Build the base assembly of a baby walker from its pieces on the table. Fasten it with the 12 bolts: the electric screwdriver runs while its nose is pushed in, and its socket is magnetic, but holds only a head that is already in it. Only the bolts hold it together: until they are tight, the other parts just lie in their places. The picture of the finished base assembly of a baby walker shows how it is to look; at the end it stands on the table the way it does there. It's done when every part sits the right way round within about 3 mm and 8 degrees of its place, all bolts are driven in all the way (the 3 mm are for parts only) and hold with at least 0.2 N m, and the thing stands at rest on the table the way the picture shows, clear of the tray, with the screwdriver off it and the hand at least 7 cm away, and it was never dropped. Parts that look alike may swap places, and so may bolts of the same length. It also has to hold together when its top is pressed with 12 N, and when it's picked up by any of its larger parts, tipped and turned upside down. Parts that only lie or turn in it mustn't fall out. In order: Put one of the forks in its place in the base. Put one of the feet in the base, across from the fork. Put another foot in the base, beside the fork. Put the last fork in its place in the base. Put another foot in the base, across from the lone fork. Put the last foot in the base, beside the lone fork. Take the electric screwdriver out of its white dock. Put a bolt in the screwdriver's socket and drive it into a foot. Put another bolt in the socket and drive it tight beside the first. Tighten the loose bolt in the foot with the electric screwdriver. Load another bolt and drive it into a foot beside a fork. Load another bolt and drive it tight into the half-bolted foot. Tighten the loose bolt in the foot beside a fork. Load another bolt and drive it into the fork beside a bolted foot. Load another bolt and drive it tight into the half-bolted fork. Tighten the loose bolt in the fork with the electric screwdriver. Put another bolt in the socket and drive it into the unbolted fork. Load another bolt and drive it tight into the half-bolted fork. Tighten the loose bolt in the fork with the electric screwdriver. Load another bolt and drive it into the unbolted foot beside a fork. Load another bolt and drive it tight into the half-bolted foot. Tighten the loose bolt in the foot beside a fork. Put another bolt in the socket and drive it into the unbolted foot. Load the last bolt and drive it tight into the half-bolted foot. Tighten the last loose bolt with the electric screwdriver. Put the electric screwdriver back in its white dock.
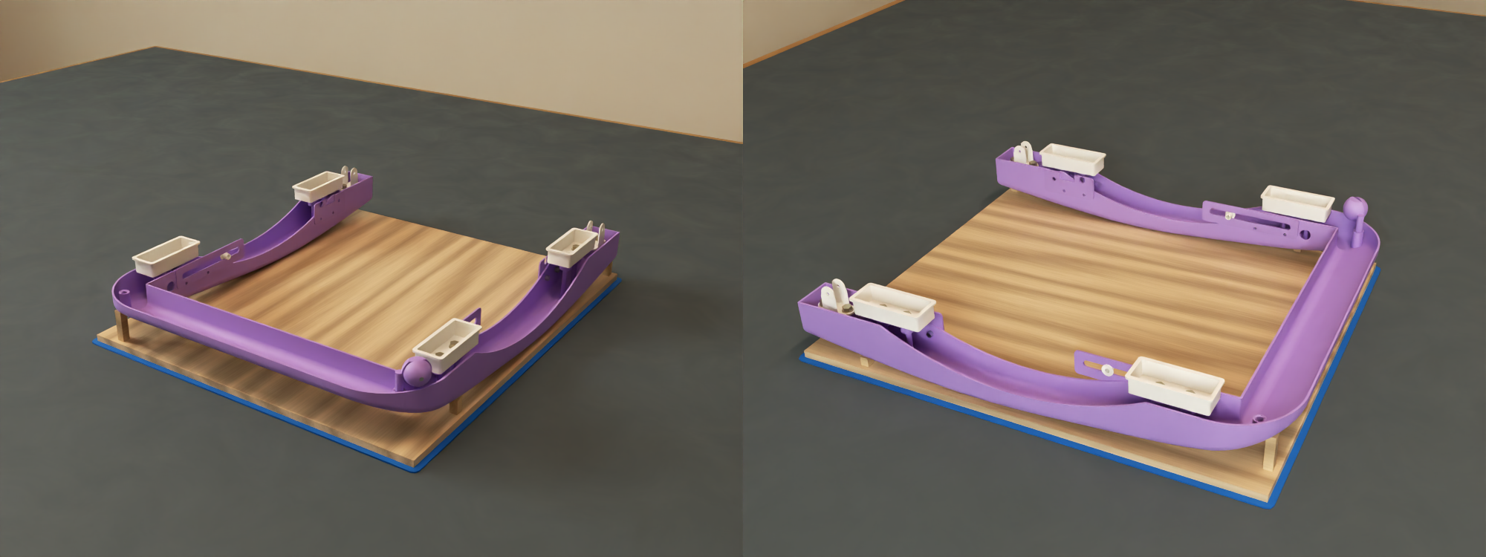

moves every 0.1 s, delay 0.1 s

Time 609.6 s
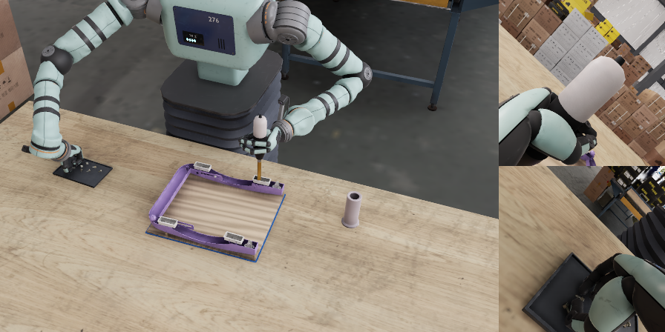C540 R369781583495600502542500591002t515528590i515550591m505536562e360712626 L497734555401497485485497599000t513469602i517463603m504465601e585732640

Rt500504500 L500502500
Rt500503500i501495500 L499503500
Rt500503500i500496500 L499503500500500501500
Rt500500501i500499500 L499503501
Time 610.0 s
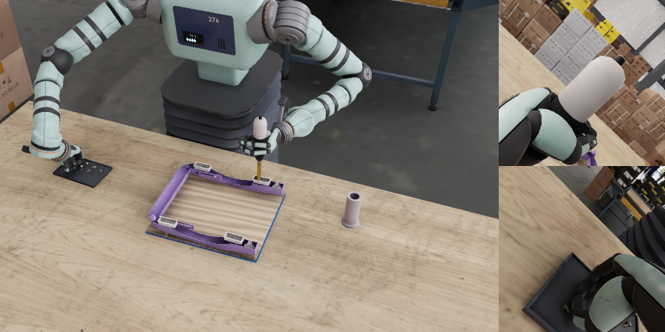C540 R369781583495600502542500591000t515533590i516544591m505536562e360712626 L497735555401497485486497599000t513469602i517463603m504465601e584732640

Rt500500499m500500499 L500502501
Rt500501498i500498498m500500497
Ri500498499
Rt500503499m500500497
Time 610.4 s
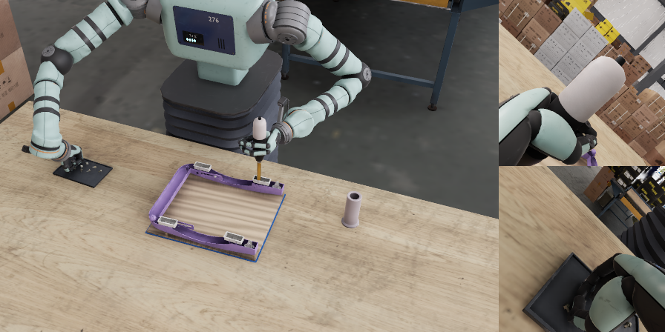C540 R369781583495600502542500591000t514533589i516544590m506536561e360713626 L497735555401497485486497599000t513469602i517463603m504465601e584733640

Rm500500497 L501502501
Lt505483494
Rt501502499m500500497
R500499501
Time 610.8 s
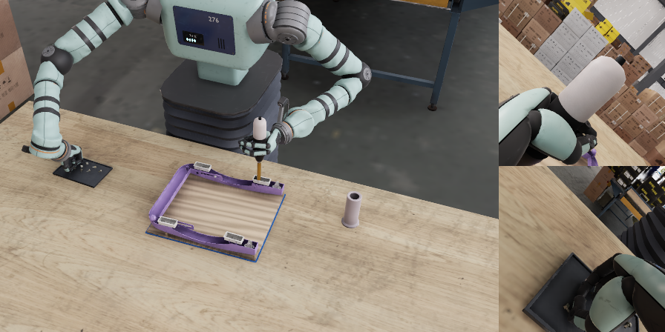C540 R369781583495600502542500591000t514533590i516544591m506536557e360713626 L497735556401498485486497599000t513469602i517463603m504465601e584732640

R500498501m500501498 Lt505482493
L500502500
R500496500
R501494500i500498499
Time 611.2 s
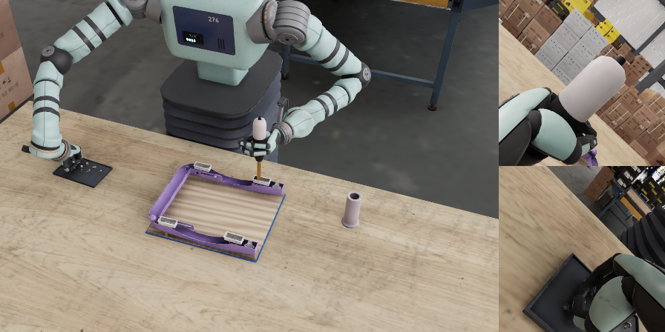C540 R369781583495600502542500591000t515533590i516544591m506537555e360712626 L497735555401498485485497599000t513469602i517463603m504465601e584733640

R501494501
R500495501 L501502500
hold
L501501500
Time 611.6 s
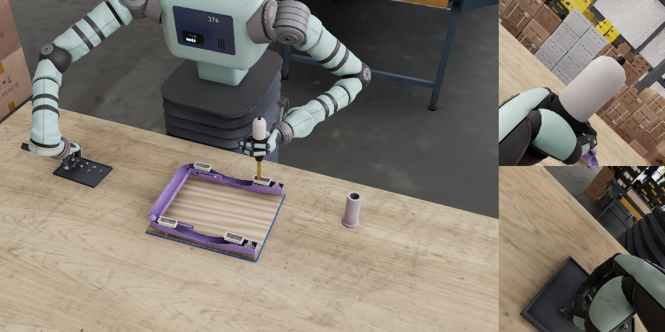C540 R369779583495600502542500591000t515533590i516544591m506537555e359711627 L497735555401498485486497599000t513469602i517463603m504465601e584733640

L501500500
L501498500500500501500
L501498500
L501498500
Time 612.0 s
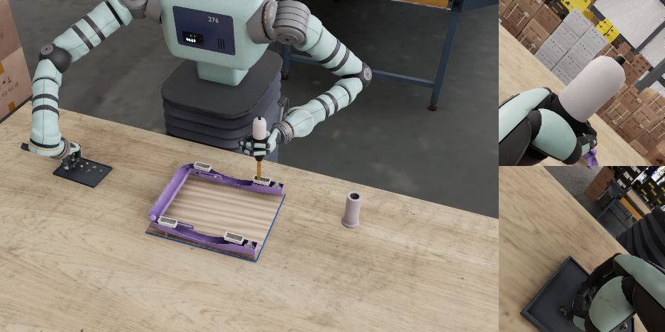C540 R369779583495600502542500591000t515533590i516544591m506537555e359711627 L497735555401498486486497599000t513469602i517463603m504465601e585732639

hold
Ri501497499
hold
hold
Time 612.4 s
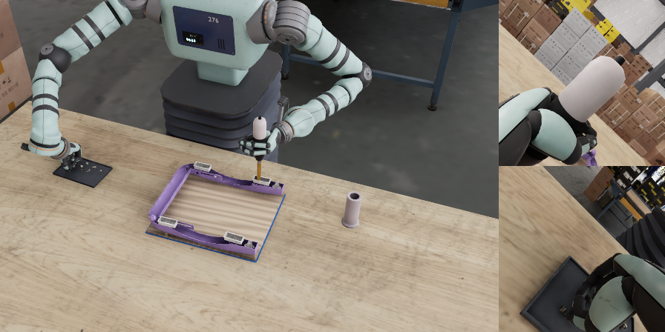C540 R369779583495600502542500591000t515533590i516544591m506537555e359711627 L497735555401498486486497599000t513469602i517463603m504465601e585732639

Rt500503499 L501500501500500500500
hold
hold
hold
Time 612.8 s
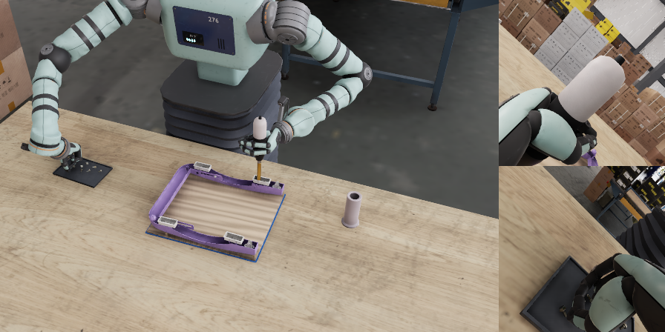C540 R369779583495600502542500591000t515533590i517544592m506537555e359711627 L497735555401498486486497599000t513469602i517463603m504465601e585732639

hold
hold
Ri500497498
hold
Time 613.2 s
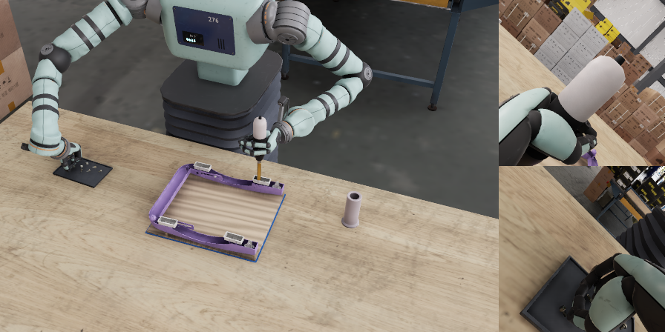C540 R369779583495600502542500591000t515533590i517544592m506537555e359711627 L497735555401498486486497599000t513469602i517463603m504465601e585732639

hold
hold
hold
hold
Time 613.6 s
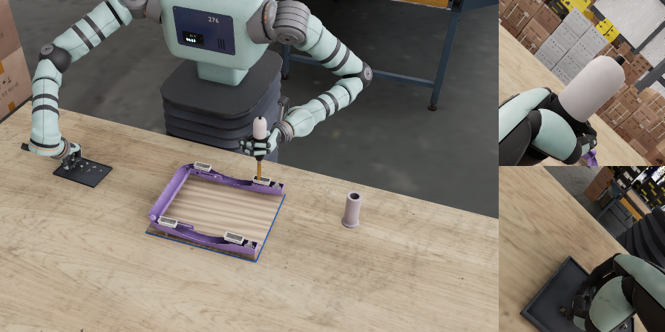C540 R369779583495600502542500591000t515533590i516544591m506537555e359711627 L497735555401498486486497599000t513469602i517463603m504465601e585732639

hold
hold
hold
Rt500502499
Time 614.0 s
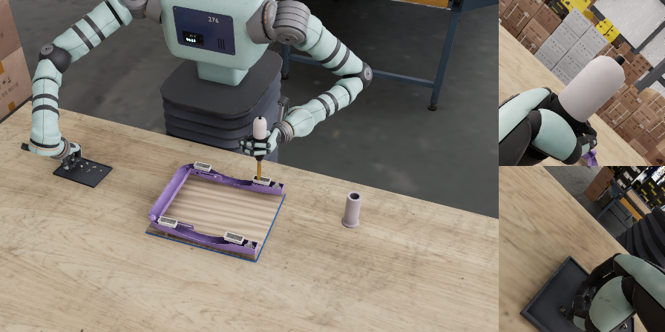C540 R369779583495600502542500591000t515533590i516544591m506537555e359711627 L497735555401498486486497599000t513469602i517463603m504465601e585732639

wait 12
Lt504483494
hold
hold
hold
hold
Lt505482493
hold
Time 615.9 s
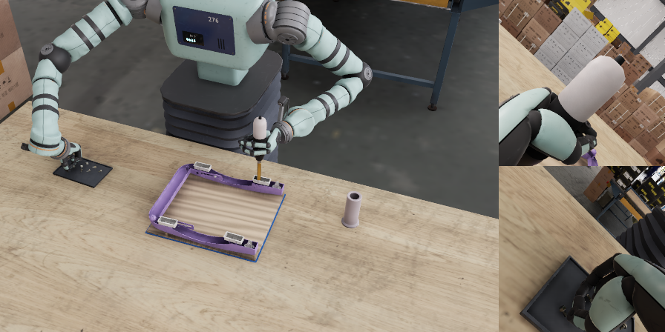C540 R369779583495600502542500591000t515533590i516544591m506537555e359711627 L497735555401498486486497599000t513469602i517464603m504465601e585732639

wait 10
Rt500502500
hold
hold
Rt501506497i502493495
Rt501510494i502490492
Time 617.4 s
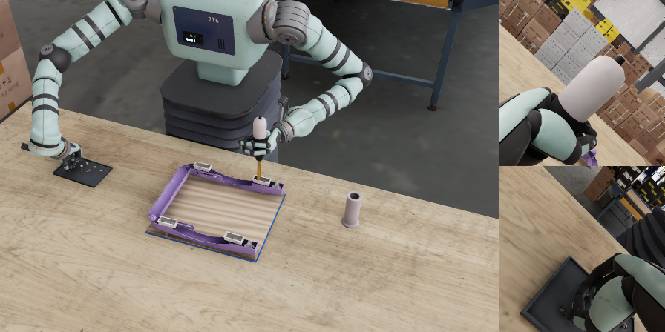C540 R369779583495600502542500591000t515533590i516544592m506537555e359711627 L497735555401498486486497599000t513469602i517464603m504465601e585732639

R500497501t502511494i503489492m500500499
Ri503488491m500500498
R500497500
R500496500t501511494
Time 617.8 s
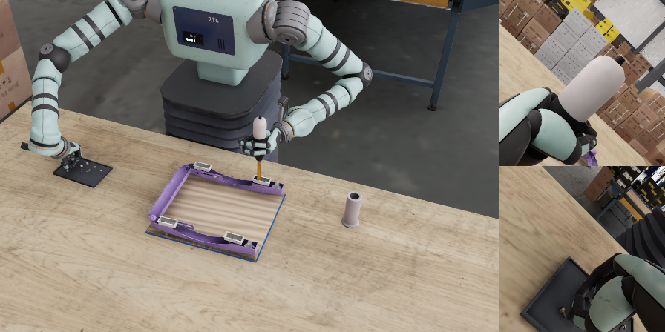C540 R369779583495600502542500591000t515533590i516544591m506537554e358711627 L497735555401498486486497599000t513469602i517464603m504465601e585732639

R500495501
R500495501
R500496501
R501496501
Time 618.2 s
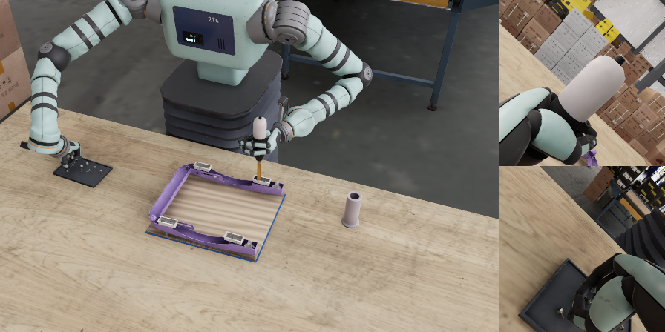C540 R369777583495600502542500591000t515533590i516544591m506537553e358710627 L497735555401498486486497599000t513469602i517464603m504465601e585732639

hold
hold
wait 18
L500499501
R501497500 L500498500
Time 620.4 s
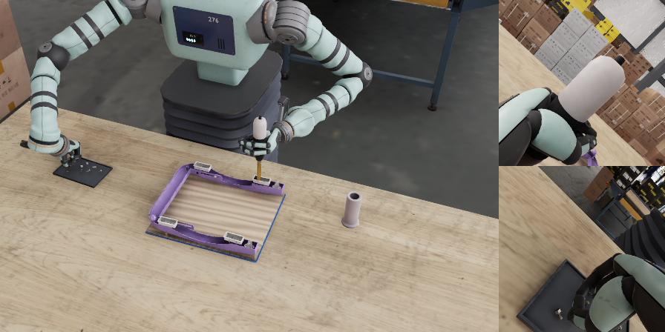C540 R369777583495600502542500591000t515533590i516544591m506537553e358710627 L497735555401498486486497599000t513469602i517464603m504465601e585732639

R504496500499502499500 L501496500
R508495499498505499500 L501493501
R513494498498509499500 L500489502
R518493498497512498500 L499488502500500499500
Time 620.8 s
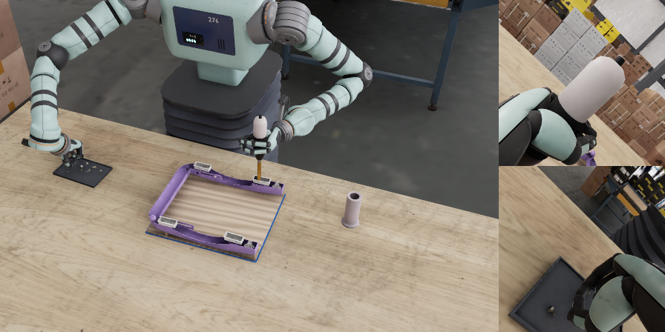C540 R372776582496600501547501588000t515533590i516544591m506537553e357709628 L497733555401498486486497599000t512469602i517464603m504465601e585732639

R522493498496514498500 L494487500502501499500
R525494496496516498500 L487485498504501499500
R526495496496517498500 L478485495507502498500e498507471
R525496496495517497500 L469485492511503498500
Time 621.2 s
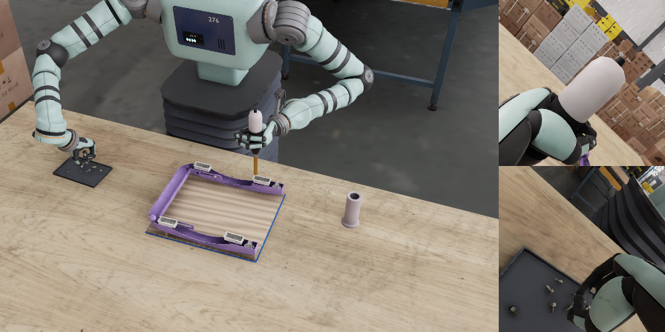C540 R382773580498600496566505575000t515533590i516544591m506537553e356710630 L493728554401499487487492599000t512469602i517464603m504465601e585732636

R525498496495516497500 L462487490514504498500
R525499496495516497500 L457491490516505498500t506483493e478516440
R526500496495517497500 L456496489516504497500
R526500496495517498500 L456502489516504497500
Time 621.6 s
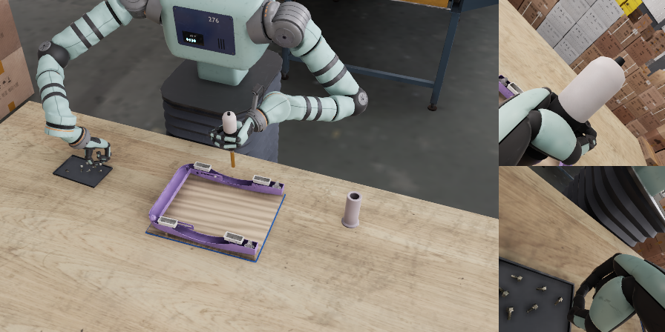C540 R393773578499599489583507556000t515533590i516543591m506537553e355713634 L475724549400503493493471596000t512469602i517464603m504464601e578739614

R526499496495517498500 L455506490517505497500t506483494e463508451
R526500497495516497500 L456509489517505497500
R526501497496516497500 L456512488516505497500
R525501497496517498500 L456514489516504497500
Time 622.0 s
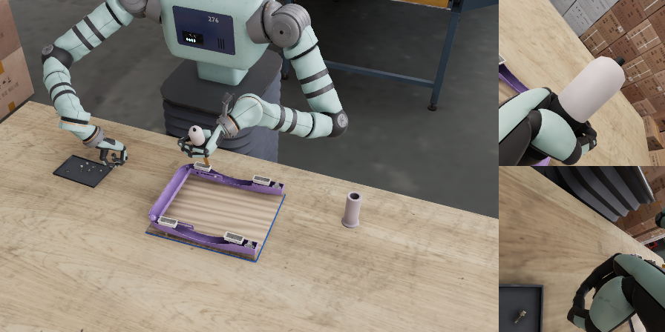C540 R405773576498598483594507533000t515533590i516543591m506537553e356717638 L455729544400506501498449586000t513469602i517464603m504464601e562744594

R525501496495517498500 L455514489516504497500
R526502497495516498500 L456514488516505497500e461494469
R526503497495516498500 L458517488516504498500
R526504497495517498500 L461522490515503498500t506482493
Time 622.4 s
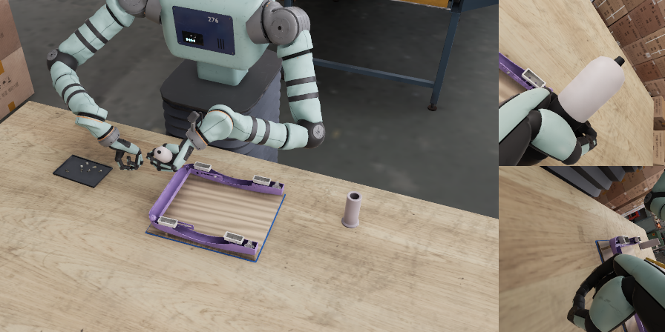C540 R416775573496597477600506507000t515533590i516543591m506537553e358723641 L435736539401507510502430571000t513469602i517464603m504464601e544744581

R526505497495516498500t501510495 L463526492514504497500
R525506497495514498500 L463529491513504497500
R520506497496512498500 L466530490512503498500
R514506498497509499500 L469530493511502498500
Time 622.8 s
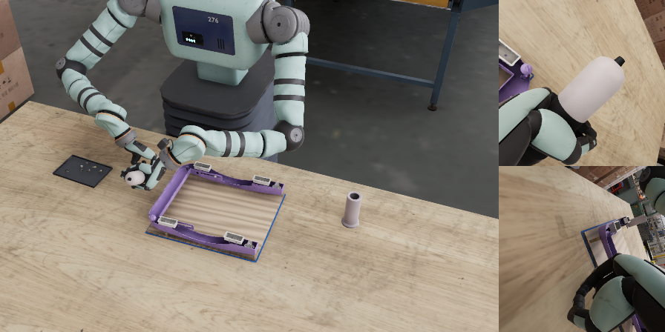C540 R426778571493596472599503484000t515534590i516543591m506537553e363730643 L418749535402507518504416554000t513469602i517464603m504464601e528741574

R509505499498505499500 L475527496509501498500
R505505500499502500500 L482522500507501498500
R502504501499501500500 L489516504505501499500
R501503501 L497509507
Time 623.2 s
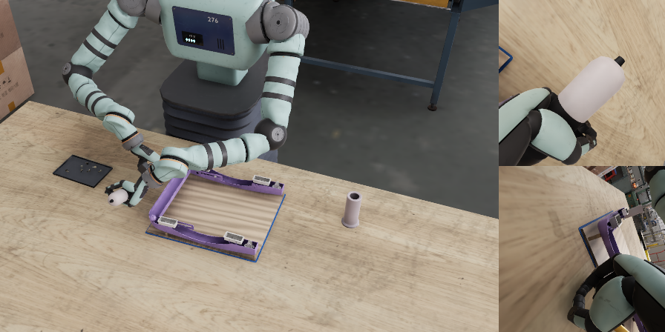C540 R429781570492595471597501477000t515534590i516543591m506537553e367734645 L408760533403505522505410543000t513469602i517464603m504464601e516739573

L502504507
R501500501 L502502505
L501500503500500499500
R500501501 L501499502
